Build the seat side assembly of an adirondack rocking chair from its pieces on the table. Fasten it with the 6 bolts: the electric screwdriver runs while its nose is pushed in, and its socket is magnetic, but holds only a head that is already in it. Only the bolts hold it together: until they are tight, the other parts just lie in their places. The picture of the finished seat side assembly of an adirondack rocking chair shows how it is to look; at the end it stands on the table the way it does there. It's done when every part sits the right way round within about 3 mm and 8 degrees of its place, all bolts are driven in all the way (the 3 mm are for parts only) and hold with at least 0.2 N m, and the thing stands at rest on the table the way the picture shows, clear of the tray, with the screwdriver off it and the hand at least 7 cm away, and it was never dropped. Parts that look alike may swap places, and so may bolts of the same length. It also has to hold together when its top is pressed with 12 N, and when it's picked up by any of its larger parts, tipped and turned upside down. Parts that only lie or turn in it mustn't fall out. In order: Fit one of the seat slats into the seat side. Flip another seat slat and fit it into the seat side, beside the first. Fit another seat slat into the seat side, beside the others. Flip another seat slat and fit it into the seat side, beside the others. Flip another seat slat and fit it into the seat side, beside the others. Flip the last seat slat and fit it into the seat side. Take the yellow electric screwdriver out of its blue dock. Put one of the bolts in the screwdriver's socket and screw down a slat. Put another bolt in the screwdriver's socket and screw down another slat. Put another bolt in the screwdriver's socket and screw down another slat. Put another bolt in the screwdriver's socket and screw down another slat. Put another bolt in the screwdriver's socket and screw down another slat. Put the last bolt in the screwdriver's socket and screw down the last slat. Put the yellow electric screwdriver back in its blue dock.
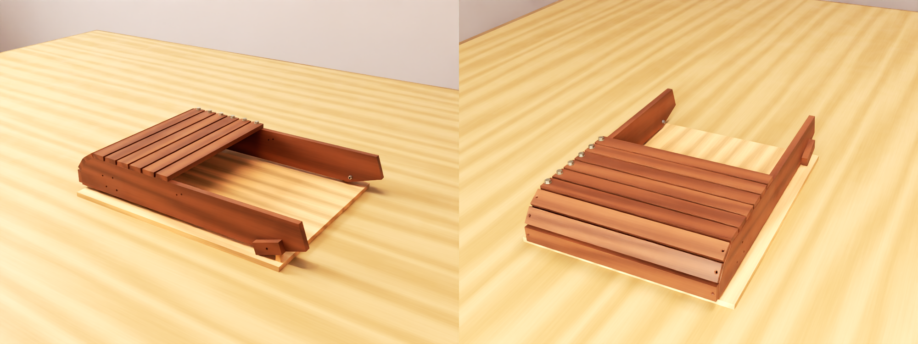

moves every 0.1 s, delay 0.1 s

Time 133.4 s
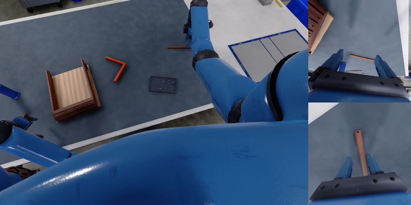C568 R549672417500600499503499400046e548614337 L353662281456587523453500412094e440651235

R493504497
R490506496
R489508496
R491509496
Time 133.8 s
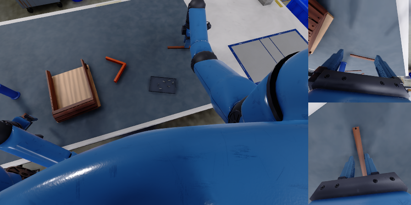C568 R546674416500600499503499400032e547616336 L353662281456587523453500412094e439651235

R494508497
R497506499
hold
R500501500
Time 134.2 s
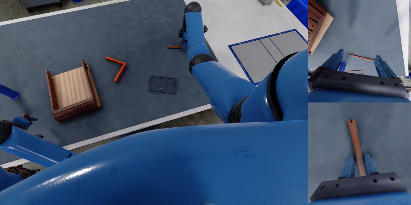C568 R544677415500600499503499400032e546617335 L353662281456587523453500412094e440651235

R500500500500501500476
hold
hold
hold
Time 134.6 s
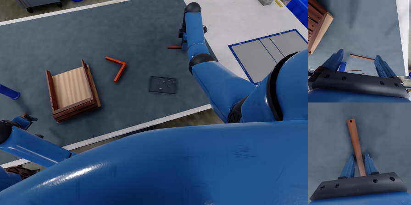C568 R547675415500600499502499400031e548615335 L355660283456587524452500412094e442649236

hold
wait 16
L500500500500500500460
R500498499 L504498502501501500460
R500495499 L508496504503503499460
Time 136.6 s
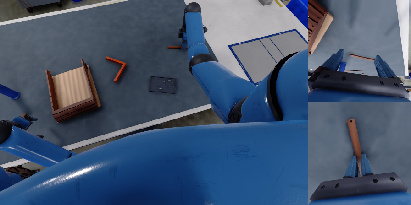C568 R544678415500600499502499400015e546617335 L353662281456587523453500412094e440651235

R497490496500503503500 L516494508505505496460
R492485490500507507500 L525492512507508494469
R485481482500512512500 L533490517509511493500
R478478475499518517500 L539489520510513492500
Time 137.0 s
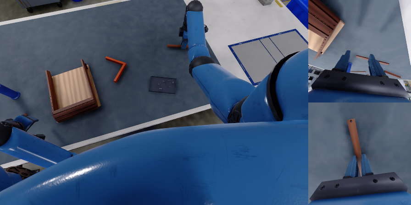C568 R542673412495600499497499400015e546620333 L360660285462587533446508416048e441652234

R473477470497522522500 L543489521511514490500
R470477466495524525500 L544490521511514489500
R468477464493524526500 L543490521511513489500
R467478464490523526500 L543490521511513488500
